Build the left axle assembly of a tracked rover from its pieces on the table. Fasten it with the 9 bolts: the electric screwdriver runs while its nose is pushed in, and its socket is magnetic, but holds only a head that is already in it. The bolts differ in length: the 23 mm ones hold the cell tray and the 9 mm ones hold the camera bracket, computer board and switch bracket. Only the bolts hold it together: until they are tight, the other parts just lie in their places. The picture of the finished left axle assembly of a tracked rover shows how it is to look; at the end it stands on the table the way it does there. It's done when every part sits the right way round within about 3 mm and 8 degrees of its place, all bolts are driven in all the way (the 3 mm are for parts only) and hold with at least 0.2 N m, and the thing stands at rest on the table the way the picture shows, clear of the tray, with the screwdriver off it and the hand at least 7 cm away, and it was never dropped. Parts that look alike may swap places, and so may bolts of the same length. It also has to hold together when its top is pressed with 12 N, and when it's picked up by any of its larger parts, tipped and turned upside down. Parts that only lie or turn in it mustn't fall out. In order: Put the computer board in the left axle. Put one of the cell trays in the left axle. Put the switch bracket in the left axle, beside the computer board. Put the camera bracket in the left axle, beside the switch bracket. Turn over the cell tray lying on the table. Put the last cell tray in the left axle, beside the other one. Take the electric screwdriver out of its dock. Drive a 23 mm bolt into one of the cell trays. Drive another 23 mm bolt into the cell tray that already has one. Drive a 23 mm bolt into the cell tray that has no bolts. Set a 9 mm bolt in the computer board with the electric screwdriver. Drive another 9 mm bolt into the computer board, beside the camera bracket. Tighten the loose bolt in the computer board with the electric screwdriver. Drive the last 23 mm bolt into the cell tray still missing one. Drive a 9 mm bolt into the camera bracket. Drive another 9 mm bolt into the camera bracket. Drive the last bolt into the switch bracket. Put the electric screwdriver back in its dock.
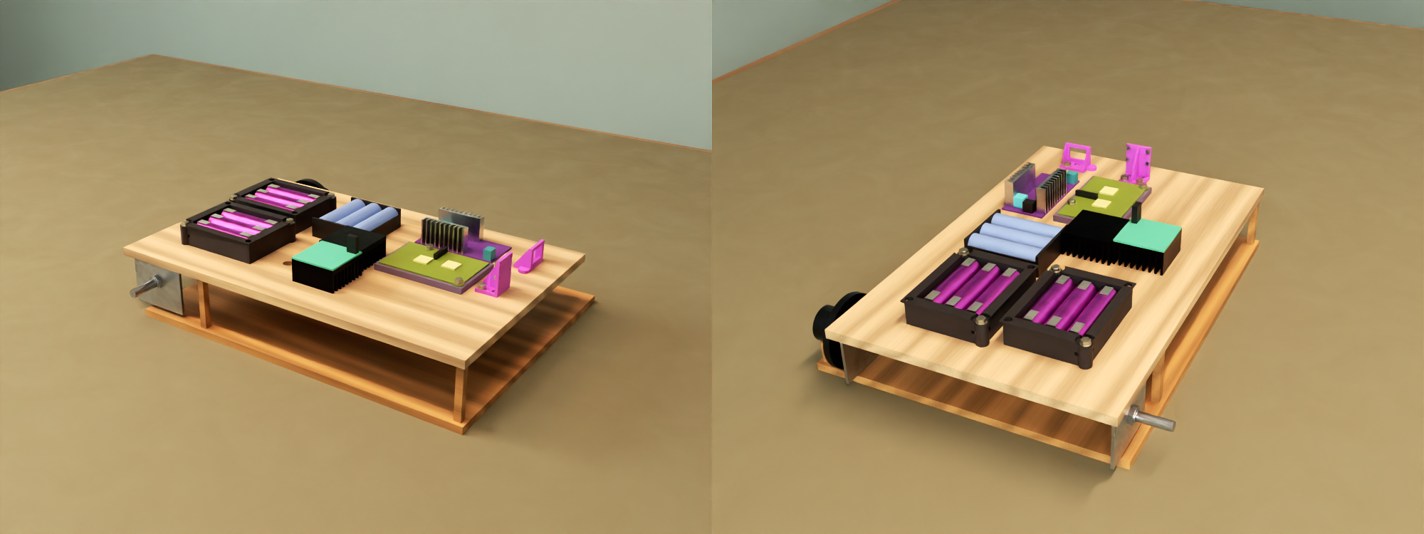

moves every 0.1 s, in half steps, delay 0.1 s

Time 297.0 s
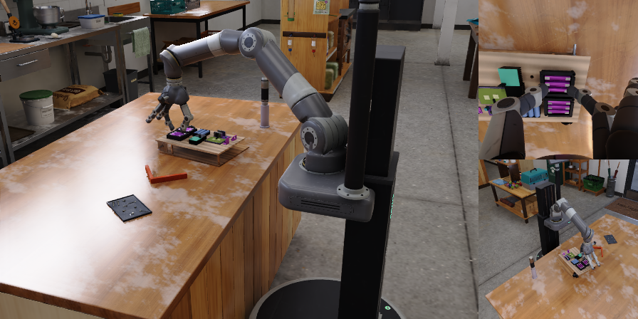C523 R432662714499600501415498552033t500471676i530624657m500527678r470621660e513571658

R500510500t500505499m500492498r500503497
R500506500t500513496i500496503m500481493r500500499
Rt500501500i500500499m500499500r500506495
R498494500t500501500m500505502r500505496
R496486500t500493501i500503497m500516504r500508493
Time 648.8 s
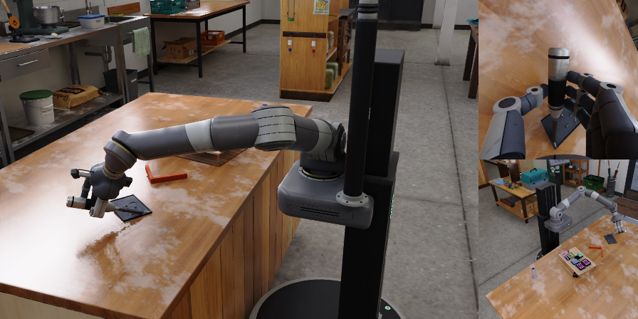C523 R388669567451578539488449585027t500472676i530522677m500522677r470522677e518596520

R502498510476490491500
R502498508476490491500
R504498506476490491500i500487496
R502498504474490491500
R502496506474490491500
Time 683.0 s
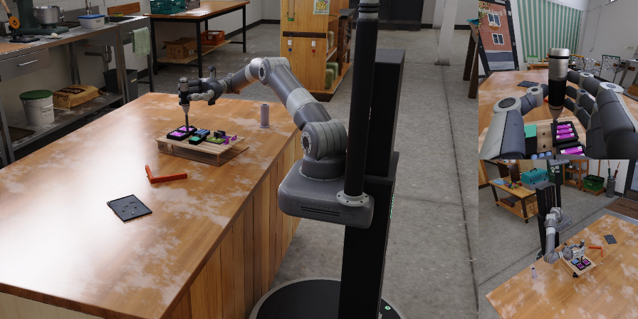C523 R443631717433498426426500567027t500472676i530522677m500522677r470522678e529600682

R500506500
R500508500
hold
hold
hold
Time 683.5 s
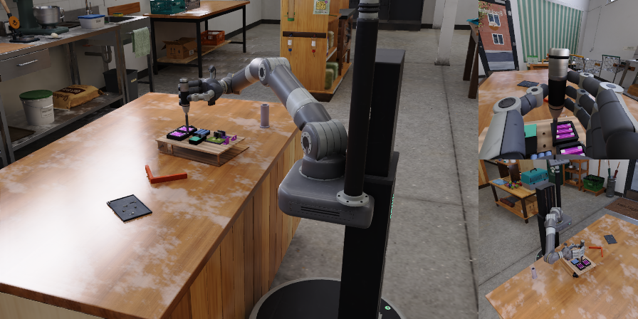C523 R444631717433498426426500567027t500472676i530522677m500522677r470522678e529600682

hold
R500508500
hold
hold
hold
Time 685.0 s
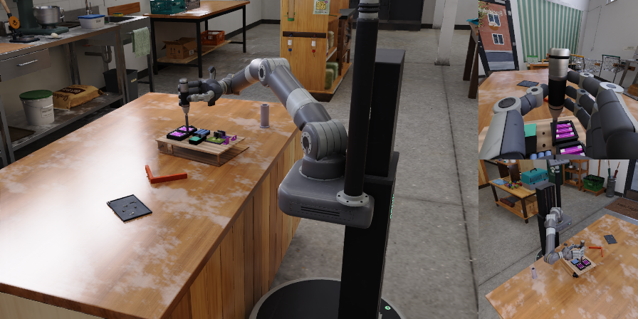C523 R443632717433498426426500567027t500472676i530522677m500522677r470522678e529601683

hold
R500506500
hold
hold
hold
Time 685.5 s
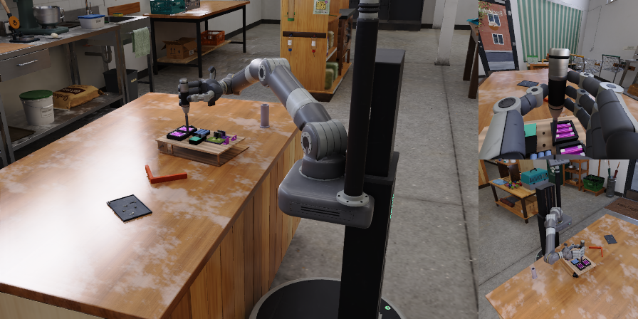C523 R443632717433498426426500567027t500472676i530522677m500522677r470522678e529601683

R502508500
hold
hold
R498506498
R498508498
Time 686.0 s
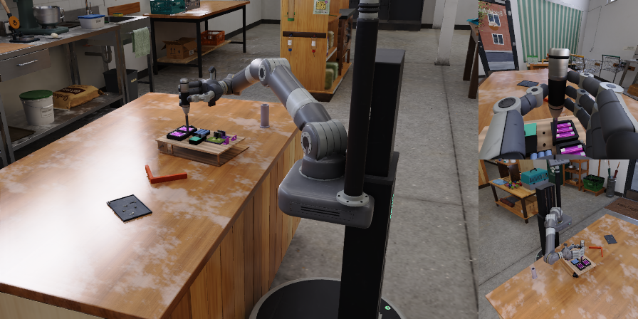C523 R444632717433498426426500567027t500472676i530522677m500522677r470522678e529601683

hold
hold
hold
hold
hold
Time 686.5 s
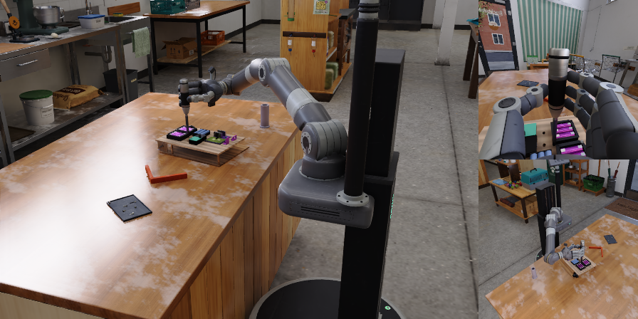C523 R443632717433498426426500567027t500472676i530522677m500522677r470522678e529601683

hold
Rt500523492i500483493m500485494r500483493
hold
Ri500484494
Ri500485495m500487496r500485495
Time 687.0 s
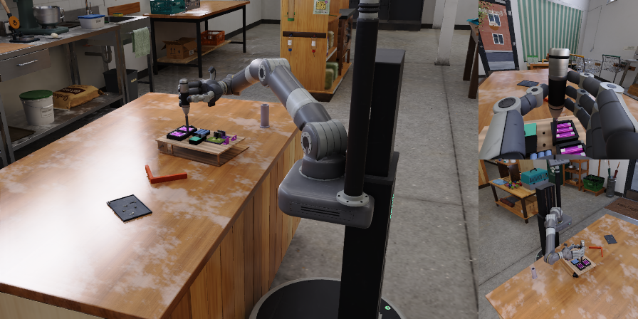C523 R443632717433498426426500567027t500472676i530523677m500522677r470522677e529601683

Ri500486495
hold
hold
R500502500
R500494500
R498488500
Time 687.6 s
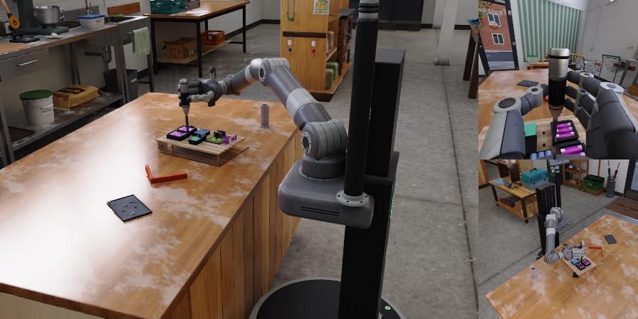C523 R443632717433498426426500567027t500472676i530523677m500522677r470522678e529601683

R498482500
R500476500
R502480498
R500490500
hold
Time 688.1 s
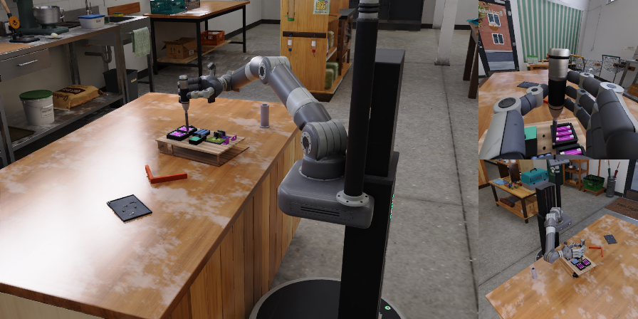C523 R443628717433499426426500567027t500472676i530523677m500522677r470522678e529599682

hold
hold
Rt500525490
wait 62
Rr500484494
hold
hold
hold
hold
R502496498
R502492498
R500482496
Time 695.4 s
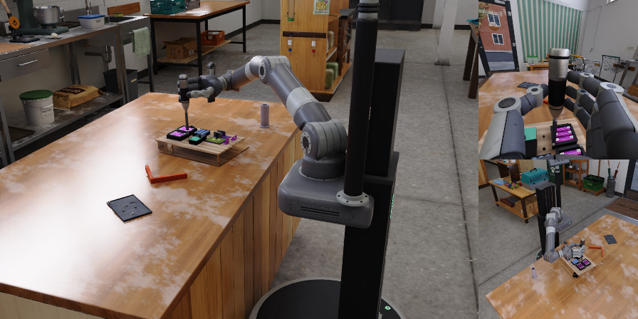C523 R443628717433499426426500567027t500472676i530523677m500522677r470522678e529599682

R496476490
R489478471500502500500
R477484447500504500500
R468498427500506500500
R464510416500506500500
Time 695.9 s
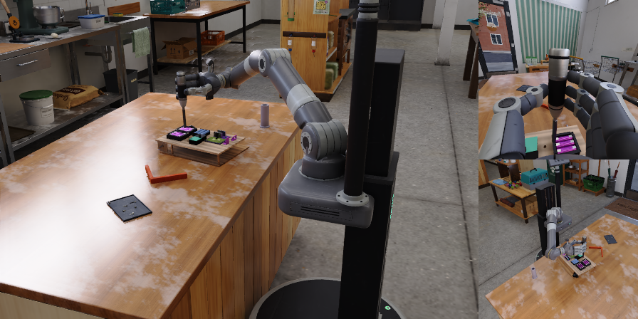C523 R441623711431498427427500569027t500472676i530523677m500522677r470522678e528589677

R464514412500506500500
R462512410500506500500
R462514408500506500500
R460516408500506500500
R460514408500506500500
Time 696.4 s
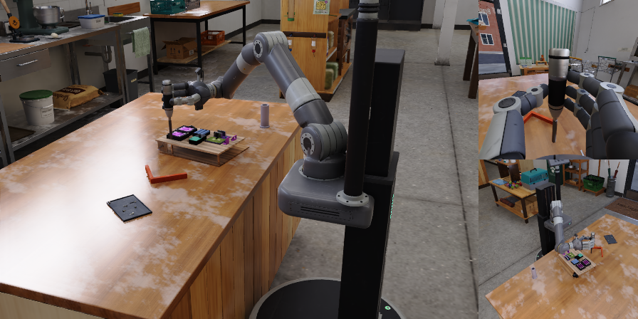C523 R430627687427497432432500573027t500472676i530523677m500522677r470522678e524574663

R460514410502506500500e475468447
R462516410502506500500
R462518408500506498500
R464518408500506498500
R463516406500506500500
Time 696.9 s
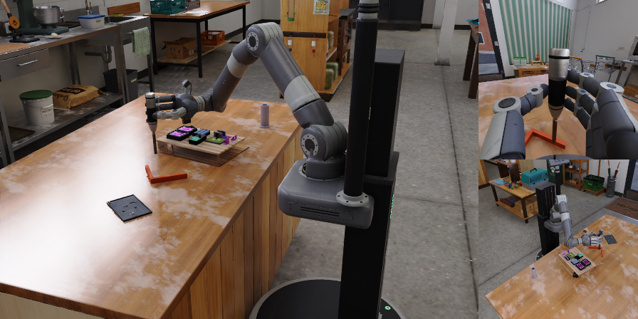C523 R419632662422498437437500578027t500472676i530523677m500522677r470522678e518565649

R464516408500506500500
R462516410500506500500
R462516410500508500500
R460516408500508500500
R462516408500506500500
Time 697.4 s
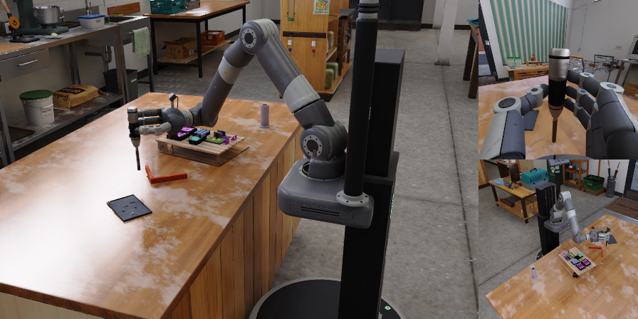C523 R408637637419497442442500582027t500472676i530523677m500522677r470522678e513561639

R464518408500506500500
R464518408500508500500
R464516408500508500500
R466516416500506500500
R470514427500506500500
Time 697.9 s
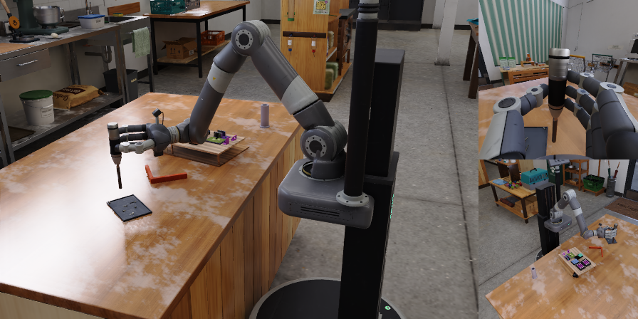C523 R397642611415497447447500585027t500472676i530523677m500522677r470522678e506561629

R480508451i500487495
R489502471
R496498490500502500500
R498498498i500487496
hold
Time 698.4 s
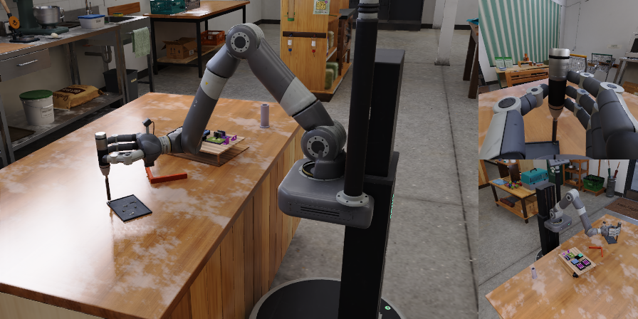C523 R392645599413497450450500587027t500472676i530523677m500522677r470522678e502562624

Rm500487495
hold
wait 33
R502502500
R502508500
R502510500502500500500
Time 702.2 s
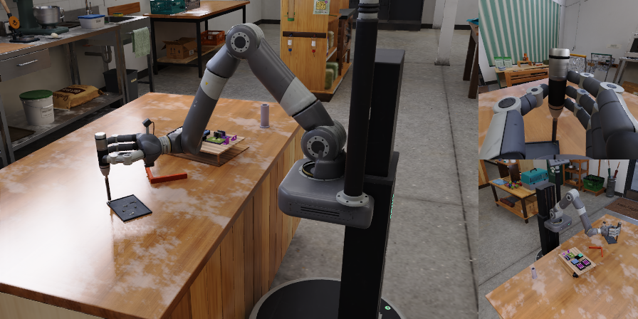C523 R392645599413497450450500587027t500472676i530523677m500522677r470522678e502562624

R500508500
R502506498500494500500
R502504498500484500500
R500502500500474500500
R500500500500466500500m500487496
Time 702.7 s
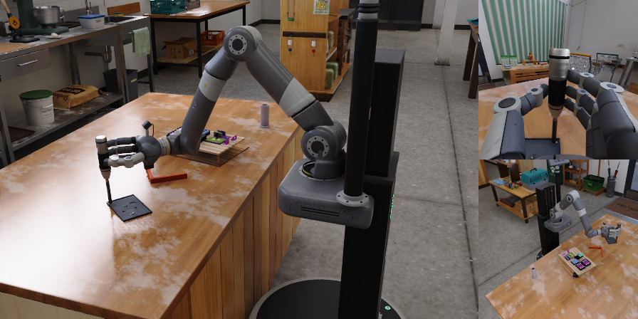C523 R392648598418498444444499583027t500472676i530523677m500522677r470522678e501564625

R500500498500462500500
R502500498500462500500
R502500498498462500500e473540521
R502500498498462500500
R500500496500462500500
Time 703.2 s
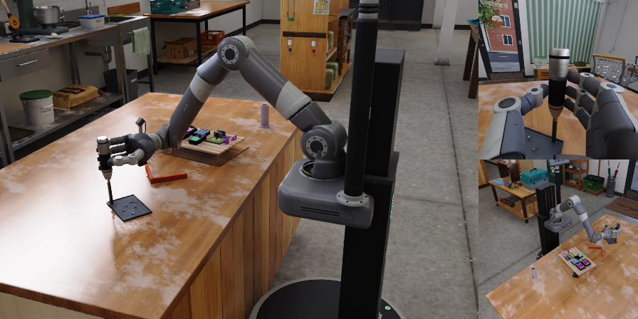C523 R393648597442497419419499558027t500472676i530523677m500523677r470522677e495573633

R498500498500462500500
R498500496500462500500
R500500496500462502500
R500500496498464502500
R498500496498466500500
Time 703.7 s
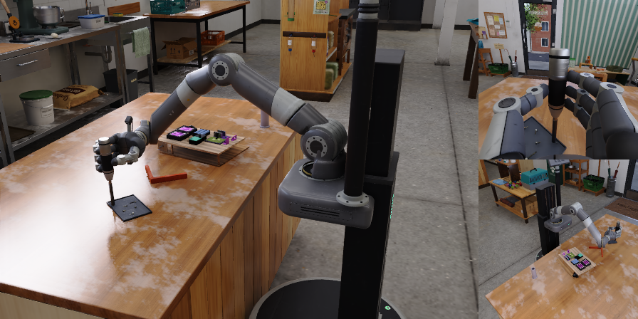C523 R393648596475498403403499525027t500472676i530523677m500523677r470522677e487587638

R498496496500474500500
R498492498500488500500
R498486500498496500500
R498480500
R498484496502500500500
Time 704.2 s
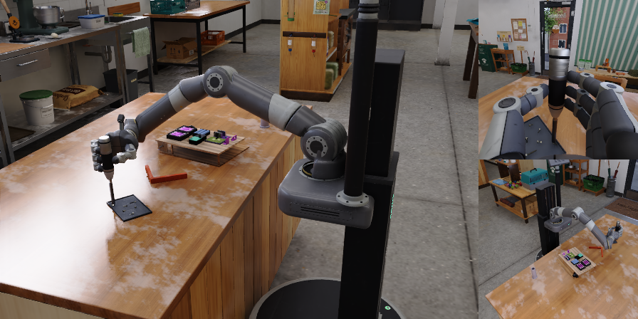C523 R393646595491497400400499509027t500472676i530523677m500523677r470522677e482598640

R497488488506498500500
R497494478514494497500
R494498466524490497500
R496498456530488497500
R498502452532488496500
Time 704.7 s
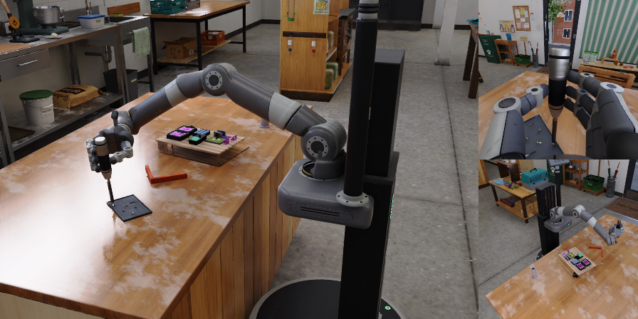C523 R392645589497511401400500504027t500472676i530523677m500523677r470522677e482595635

R498504454532486498500
R500506456532484498500
R504508458530482499500
R506508458530482501500
R508510462528480501500
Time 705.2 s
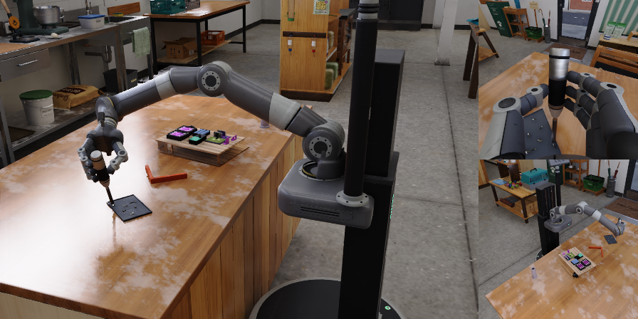C523 R393647576512540409401503489027t500472676i530523677m500523677r470522678e479591622

R510510465526478501500
R515512469524476501500
R517512471524474503500
R521514473524474503500
R523514475522472503500
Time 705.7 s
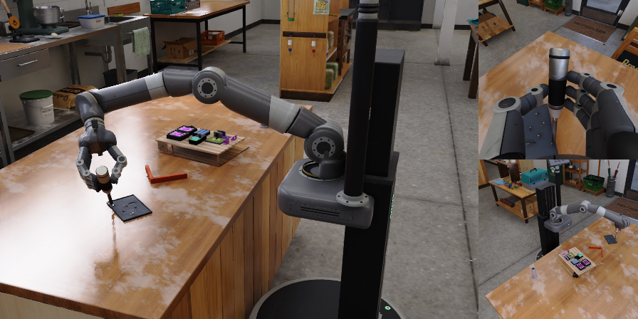C523 R397652568529561426405506468027t500472676i530523677m500523677r470522678e475593611

R525514481520472503500
R525516485518472505500
R527514489518470505500
R530510493516468503500
R530510497514468501500
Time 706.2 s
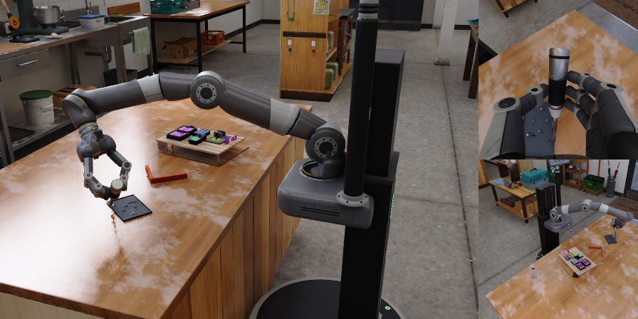C523 R404656563543575449417511446028t500472676i530523677m500523678r470522678e474594601

R530512501512468501500
R530512501512466503500
R530510505512466503500
R530510507512466503500
R529510511512468505500
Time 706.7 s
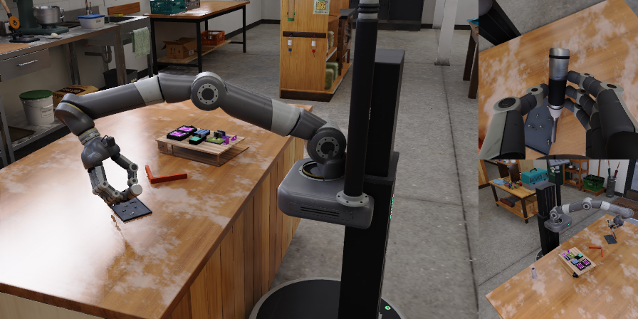C523 R413660564553581473437516424028t500472676i530523677m500523678r470522678e474593594

R524508509508472506500e517472473
R518504507506480504500
R510502506504488502500
hold
hold
